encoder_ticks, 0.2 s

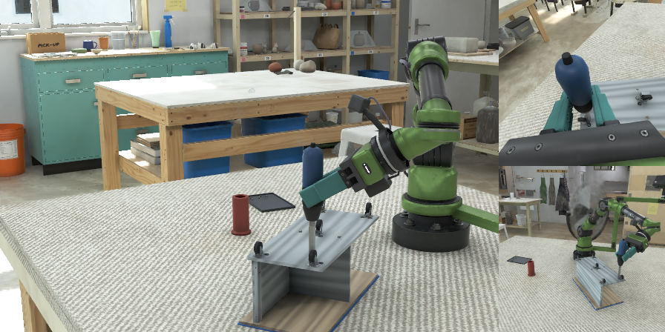R joints -40 42 12 67 -100 107 -103, 483 249 240, 57 -63 -53, -75 -67 0, 32. Camera 1087 1149 540, -46 -85 -23, -88 48 -2
1589,2528,2184,2814,915,3268,873,32

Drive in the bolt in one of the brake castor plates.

1591,2531,2186,2816,918,3264,881,0
